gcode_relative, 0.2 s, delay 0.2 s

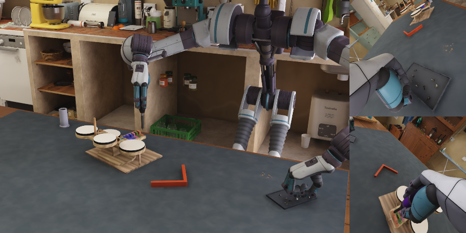R 634 -352 975, -1 -2 -100, 94 34 -2, 25, tips 22 34 153, 33 80 154, 9 80 154. L 766 335 788, -1 -4 -100, -42 90 -3, 0, tips 24 -45 133, 27 -72 136, 9 -54 93. Base. Camera 2017 472 1547, -84 -41 -37, -44 90 0

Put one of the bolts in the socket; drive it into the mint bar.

T1 G91 G1 X1.1 Y1.8 Z-6.2 A0.0 B0.0 C0.0 S10.7
